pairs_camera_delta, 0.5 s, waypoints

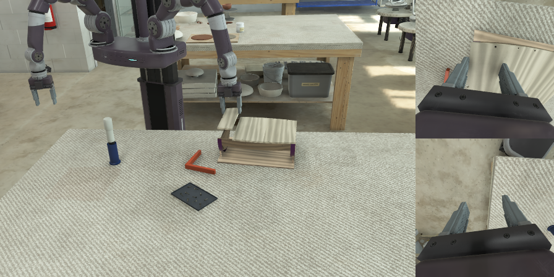R -760 -172 1819, 4 89 46, 99 -9 9, 68. L 104 -123 1687, 11 89 44, 97 1 -25, 61. Base. Camera 841, -4 -88 -46

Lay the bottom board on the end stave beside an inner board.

R: position x=+0 y=+0 z=+0 rotation rx=-0.1 ry=+0.0 rz=+0.0 | L: position x=-1 y=+11 z=+1 rotation rx=+0.0 ry=+0.1 rz=-0.2 grip=-10 | base forward=+0 left=+0 turn_left=+0.0
